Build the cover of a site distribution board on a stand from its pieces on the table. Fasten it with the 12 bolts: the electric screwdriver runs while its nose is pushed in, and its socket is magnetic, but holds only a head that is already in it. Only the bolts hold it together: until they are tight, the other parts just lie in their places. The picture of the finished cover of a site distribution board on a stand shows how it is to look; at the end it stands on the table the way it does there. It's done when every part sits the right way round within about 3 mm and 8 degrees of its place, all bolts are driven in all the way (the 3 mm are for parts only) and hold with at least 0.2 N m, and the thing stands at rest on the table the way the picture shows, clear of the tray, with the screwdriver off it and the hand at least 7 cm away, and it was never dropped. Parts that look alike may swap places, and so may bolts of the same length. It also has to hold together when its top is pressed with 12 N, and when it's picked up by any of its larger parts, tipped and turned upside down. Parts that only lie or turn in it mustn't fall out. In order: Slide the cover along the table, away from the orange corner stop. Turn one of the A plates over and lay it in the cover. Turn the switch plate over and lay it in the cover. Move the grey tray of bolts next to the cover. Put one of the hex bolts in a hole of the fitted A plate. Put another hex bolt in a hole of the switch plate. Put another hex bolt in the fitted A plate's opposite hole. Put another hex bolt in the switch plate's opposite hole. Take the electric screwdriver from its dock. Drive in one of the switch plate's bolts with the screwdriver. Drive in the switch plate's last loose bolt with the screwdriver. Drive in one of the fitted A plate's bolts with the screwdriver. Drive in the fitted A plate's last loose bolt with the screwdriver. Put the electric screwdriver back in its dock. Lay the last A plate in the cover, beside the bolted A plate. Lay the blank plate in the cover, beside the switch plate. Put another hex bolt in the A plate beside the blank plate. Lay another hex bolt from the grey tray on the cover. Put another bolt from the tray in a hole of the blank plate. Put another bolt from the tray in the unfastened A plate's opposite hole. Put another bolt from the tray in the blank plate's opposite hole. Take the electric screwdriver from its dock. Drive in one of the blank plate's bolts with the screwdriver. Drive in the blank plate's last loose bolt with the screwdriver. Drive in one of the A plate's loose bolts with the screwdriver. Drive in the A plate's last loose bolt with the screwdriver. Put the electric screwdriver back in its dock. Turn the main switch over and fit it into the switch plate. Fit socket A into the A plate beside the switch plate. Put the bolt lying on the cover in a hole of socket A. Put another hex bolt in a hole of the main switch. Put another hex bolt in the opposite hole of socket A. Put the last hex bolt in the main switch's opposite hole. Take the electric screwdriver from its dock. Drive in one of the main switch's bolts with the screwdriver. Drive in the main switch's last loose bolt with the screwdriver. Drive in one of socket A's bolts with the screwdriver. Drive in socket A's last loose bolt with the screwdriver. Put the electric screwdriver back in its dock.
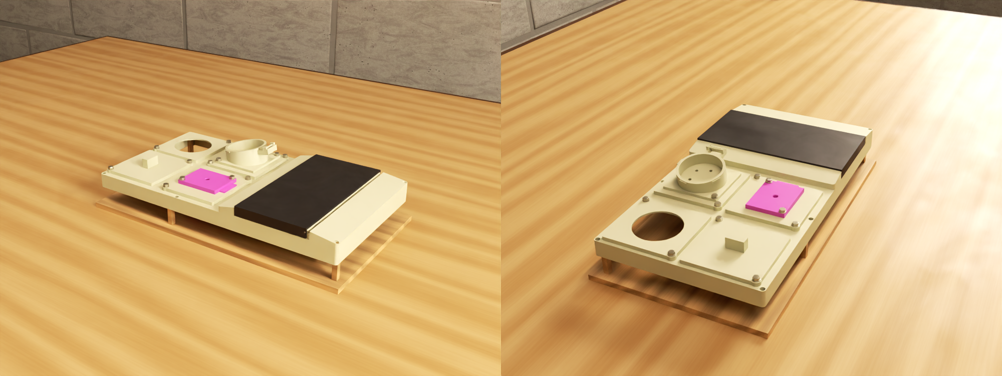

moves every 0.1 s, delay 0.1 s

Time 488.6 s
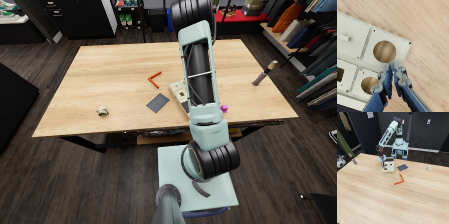C560 R543650401500600499551500586005e516531333

R501505502500527500500
R501504501500527500500
R502504501500528500500
R502505501500528500500
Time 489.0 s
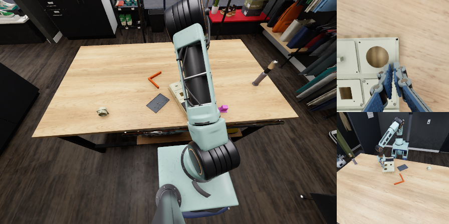C560 R544650402500600499581501558005e513533334

R502505501500528500500
R502504501500527500500
R502504500500527500500
R502505500500528499500
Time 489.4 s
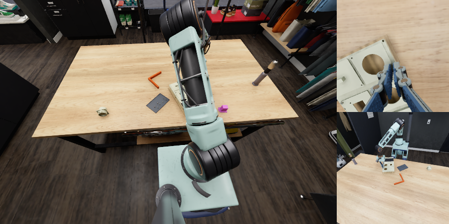C560 R545650402499600499598501521005e510535335

R502505500499528499500
R502505500499528500500
R502504500500527500500
R502504499500527499500
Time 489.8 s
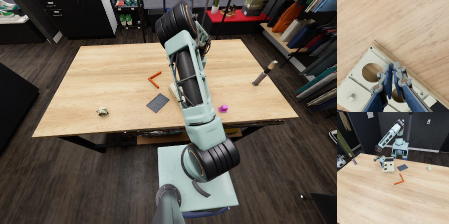C560 R546650402499600499598501479005e507538336

R501504499500520499500
R501504500500509500500
hold
hold
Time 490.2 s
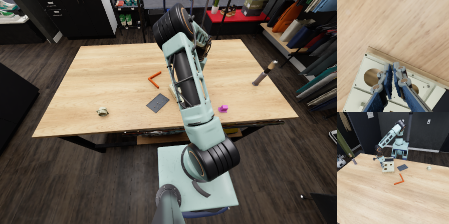C560 R546650402499600499591501457005e505539336

hold
R500504500e505496500
R500503500
R500502500
R500501500
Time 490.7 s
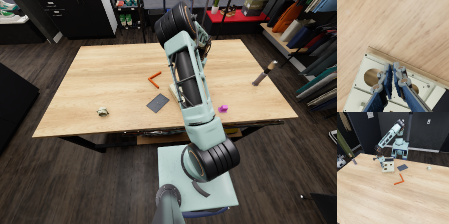C560 R546650402499600499591501457005e506538336

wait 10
R500500500
hold
hold
hold
hold
hold
hold
hold
hold
hold
R500500500500500500505
hold
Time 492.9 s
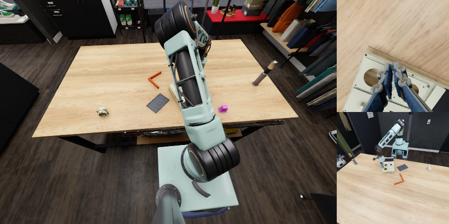C560 R546650401499600499591500458005e506538336

hold
hold
R500499500
R499495500500499500500
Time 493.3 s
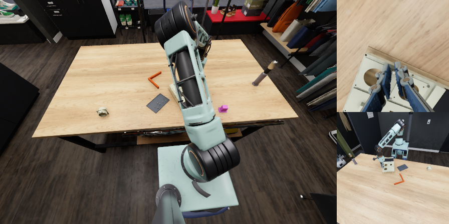C560 R546650401499600499591500458011e506538336

R499492500500495500503
R500492500500484500500
R500495500500474500504
R500497500500468500500
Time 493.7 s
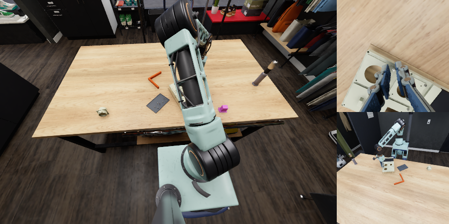C560 R546648401499600499593500464014e507536335

R500497500500465500503
R500497500500464500500
R501497501500465500504
R500497500500464500500
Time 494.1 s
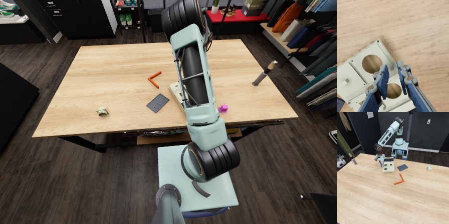C560 R546646401500600499599501513021e512532333

R500496500500466500500
R500496500500472500500
R500498500500480500500
R499500500500489500500
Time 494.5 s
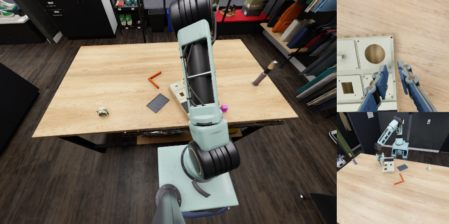C560 R546645402500600499580500560024e516530332

R500500500500497500505
hold
hold
R500500500500500500497
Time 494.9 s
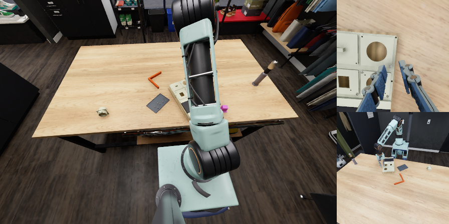C560 R546645402500600499571501570029e517529332

hold
hold
hold
hold
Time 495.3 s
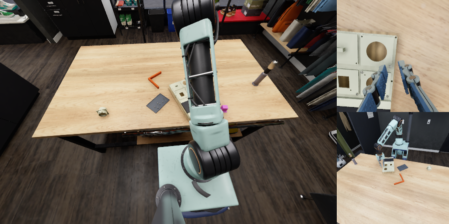C560 R546645402500600499571501571026e517529332

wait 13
R500499500
R500498499500499500500
R497496498500496500500
R490496494500488500500
R482497490500479500504
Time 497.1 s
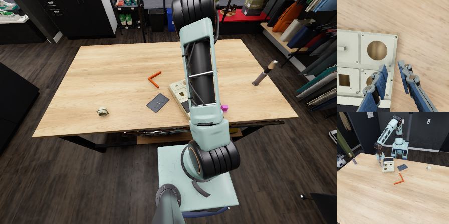C560 R546644402500600499569500572026e516528331

R475499486500471500500
R469501484500466500500
R467500482500464500500
R467499481499462500503
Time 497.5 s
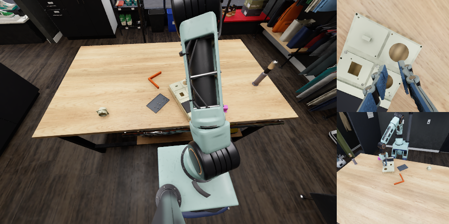C560 R535643396501600500534500594026e515523326

R467498481499462500500
R467499481500463500500
R468500481500463500500
R468501481499462500500
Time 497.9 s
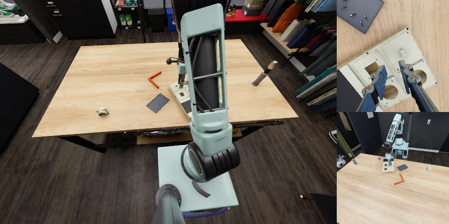C560 R520643388501600500477500597029e514517319

R467501481499462500505
R467501482500463501500
R468502482499463501497
R469504482499462500500
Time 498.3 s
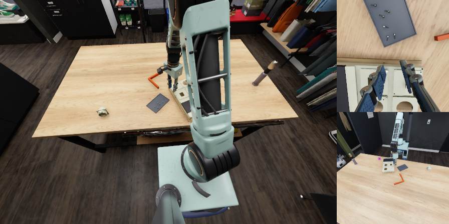C560 R506643380501600501428500569035e513513314

R468508482500463500500
R468512482500463500500
R468518482500463500500
R471524483499467500500
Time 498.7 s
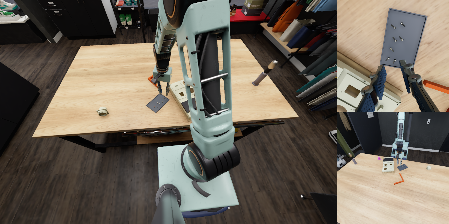C560 R492646372501600501402501518032e511513313

R477526487499475501500
R484522492500484501500
R492515496500492501500
R497509499
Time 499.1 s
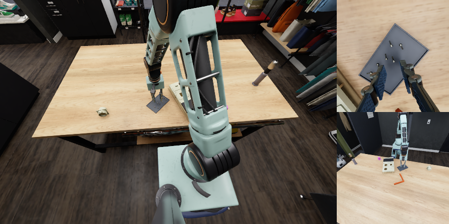C560 R481657366500600500402500479032e507517317

R500503501500500500500
hold
hold
hold
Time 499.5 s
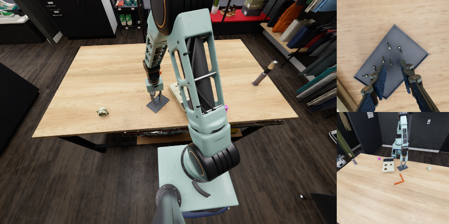C560 R481659366500600500403500476032e506519318

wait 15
R500501500500500500490
R500502500
R501503501500500500479
R501504501
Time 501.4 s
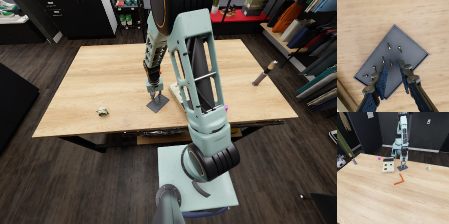C560 R481659366500600500403500477021e506519318

R501504500
R500503500
R500503500
R500503501
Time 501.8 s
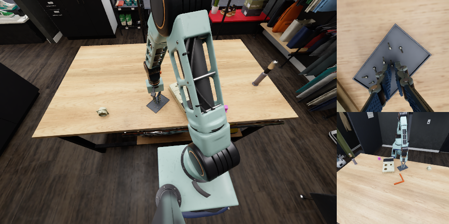C560 R481661366500600500403500477011e506520319

R500503500
R500503500
R501503500
R500500500
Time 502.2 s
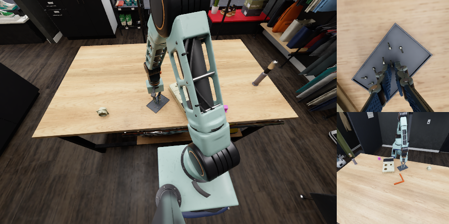C560 R481662366500600500403500477011e506520320

hold
hold
hold
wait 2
R500500500500500500496
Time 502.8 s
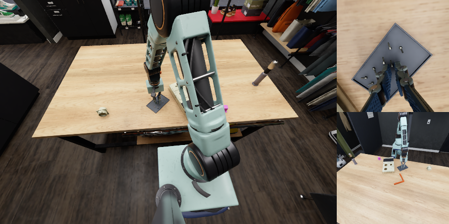C560 R481662366500600500403500477011e506520320

hold
hold
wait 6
R500499500
R500496500
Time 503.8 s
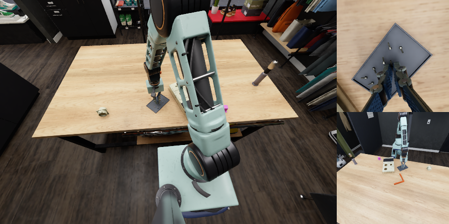C560 R481662366500600500403500477007e506520320

R502491499501498500500
R507484497501494500500
R514478495500489500500
R523474494499482500500
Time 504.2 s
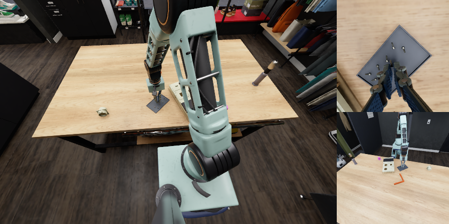C560 R482658365500600501404501473007e508517317

R530476493499475500500
R537482491500470500500
R540490489500468500500
R542496488499465500500
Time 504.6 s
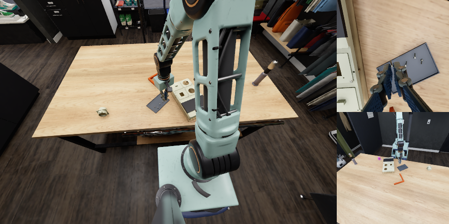C560 R495648362500600501419500441007e520510311

R543499488499464500500
R543500489500464500500
R543500489500464499500
R540499490500466499500
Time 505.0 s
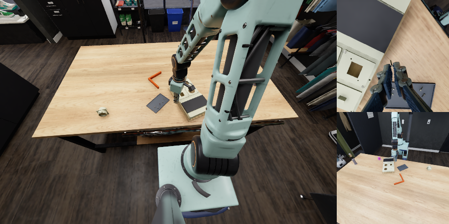C560 R513647357499600500461500408007e533506307

R534499491500471499500
R525501493500478500500
R515503495499486500500
R507503498
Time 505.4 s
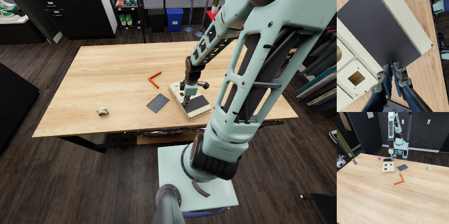C560 R529647352498600500506500400007e541505303

R502502500
R500501500500500499500
hold
hold
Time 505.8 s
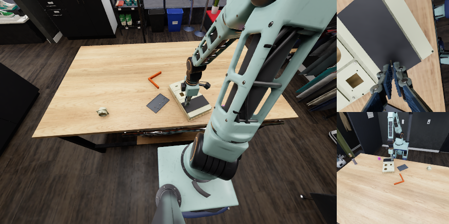C560 R530648352499600499509500400007e542505303

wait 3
R500501501
R499503501
R499503500
R500503500
